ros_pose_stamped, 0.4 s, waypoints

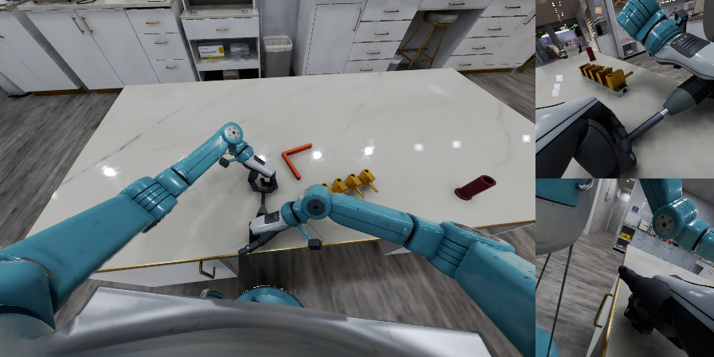R 293 46 -3, -33 17 -93, 2 98 17, 0, tips 67 95 79, 22 36 74, 5 35 72. L 470 52 -4, -45 -4 -89, -8 100 0, 0, tips 17 -41 105, 19 -54 107, 7 -44 70. Base. Camera 163 7 533, 57 6 -82, 10 -100 0
right_pose: {position: {x: 0.2931, y: 0.0461, z: -0.0033}, orientation: {x: 0.007, y: -0.982, z: -0.088, w: 0.169}}
right_gripper: {position: 0.0000}
right_thumb: {thumb_x: 0.0666, thumb_y: 0.0946, thumb_z: 0.0792}
right_index: {index_x: 0.0215, index_y: 0.0364, index_z: 0.0739}
right_middle: {middle_x: 0.0046, middle_y: 0.0348, middle_z: 0.0722}
left_pose: {position: {x: 0.4698, y: 0.0524, z: -0.0043}, orientation: {x: 0.040, y: -0.972, z: 0.009, w: 0.230}}
left_gripper: {position: 0.0000}
left_thumb: {thumb_x: 0.0175, thumb_y: -0.0405, thumb_z: 0.1052}
left_index: {index_x: 0.0192, index_y: -0.0544, index_z: 0.1070}
left_middle: {middle_x: 0.0066, middle_y: -0.0435, middle_z: 0.0701}
base: {forward: 0.0000, left: 0.0000, turn_left: 0.000}

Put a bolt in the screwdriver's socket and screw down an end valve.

right_pose: {position: {x: 0.2961, y: 0.0461, z: -0.0023}, orientation: {x: 0.006, y: -0.981, z: -0.087, w: 0.172}}
right_thumb: {thumb_x: 0.0641, thumb_y: 0.0959, thumb_z: 0.0795}
right_index: {index_x: 0.0221, index_y: 0.0388, index_z: 0.0644}
right_middle: {middle_x: 0.0053, middle_y: 0.0378, middle_z: 0.0631}
left_pose: {position: {x: 0.4668, y: 0.0528, z: -0.0068}, orientation: {x: 0.039, y: -0.972, z: 0.009, w: 0.231}}
left_thumb: {thumb_x: 0.0183, thumb_y: -0.0423, thumb_z: 0.1054}
left_index: {index_x: 0.0198, index_y: -0.0501, index_z: 0.1043}
left_middle: {middle_x: 0.0066, middle_y: -0.0436, middle_z: 0.0698}
